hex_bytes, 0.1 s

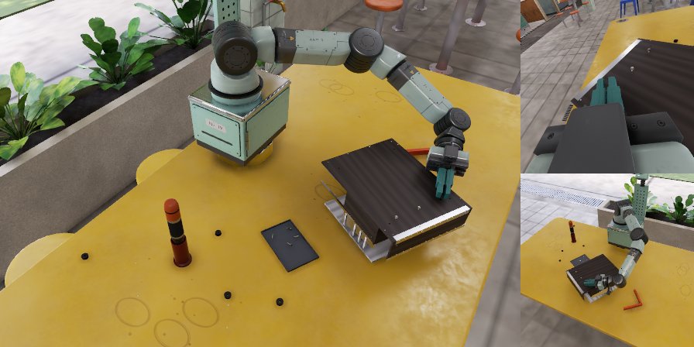R 463 748 736, -32 27 -91, -94 4 34, 6. Camera 911, 0 68 73, 100 0 0

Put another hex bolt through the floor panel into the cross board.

7FB800801800800800FF7
